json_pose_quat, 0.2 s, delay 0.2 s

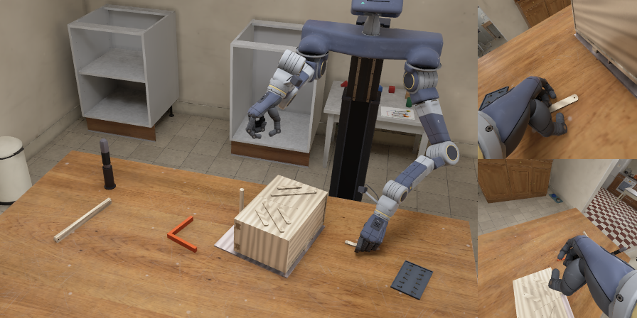R 716 -241 464, 23 22 -95, 55 -84 -7, 12, tips 17 28 107, 17 66 107, 7 44 74, -10 40 66, -22 39 59. L 576 87 0, -5 -27 -96, -98 18 0, 21, tips 16 -22 107, 17 -72 108, 6 -44 74, -10 -40 66, -21 -39 59. Base. Camera 2016 47 1230, -81 -23 -53, -28 96 2
{"right": {"position": [0.716, -0.241, 0.464], "rotation": [0.076, -0.947, -0.277, -0.142], "gripper": 0.012, "thumb": [0.017, 0.028, 0.107], "index": [0.017, 0.066, 0.107], "middle": [0.007, 0.044, 0.074], "ring": [-0.010, 0.040, 0.066], "little": [-0.022, 0.039, 0.059]}, "left": {"position": [0.576, 0.087, 0.000], "rotation": [0.108, 0.635, -0.760, 0.090], "gripper": 0.021, "thumb": [0.016, -0.022, 0.107], "index": [0.017, -0.072, 0.108], "middle": [0.006, -0.044, 0.074], "ring": [-0.010, -0.040, 0.066], "little": [-0.021, -0.039, 0.059]}, "base": [0.000, 0.000, 0.000]}

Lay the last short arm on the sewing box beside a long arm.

{"right": {"thumb": [0.017, 0.027, 0.107], "index": [0.017, 0.065, 0.107], "middle": [0.007, 0.044, 0.073], "little": [-0.022, 0.039, 0.058]}, "left": {"position": [0.575, 0.087, -0.004], "gripper": 0.020, "thumb": [0.017, -0.023, 0.107]}}
